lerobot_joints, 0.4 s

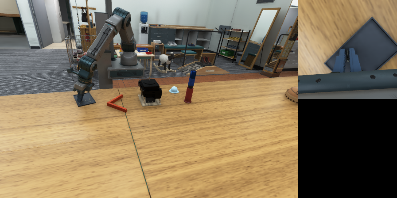R joints 105 54 -24 84 -1 42 -96, -312 -480 20, -32 14 -94, 39 92 0, 8. Torso joints 453. Base. Camera -184 -1333 458, 28 84 -47, 95 -29 6
{"j1.pos": 105.3, "j2.pos": 53.8, "j3.pos": -24.0, "j4.pos": 84.0, "j5.pos": -1.2, "j6.pos": 42.4, "j7.pos": -95.6, "grip.pos": 8, "t1.pos": 453.4, "forward.pos": 0.0, "left.pos": 0.0, "turn_left.pos": 0.0}

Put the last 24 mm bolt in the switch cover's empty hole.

{"j1.pos": 97.0, "j2.pos": 55.4, "j3.pos": -30.7, "j4.pos": 85.1, "j5.pos": -5.5, "j6.pos": 42.6, "j7.pos": -88.1, "grip.pos": 12, "t1.pos": 453.4, "forward.pos": 0.1, "left.pos": 0.0, "turn_left.pos": 0.0}
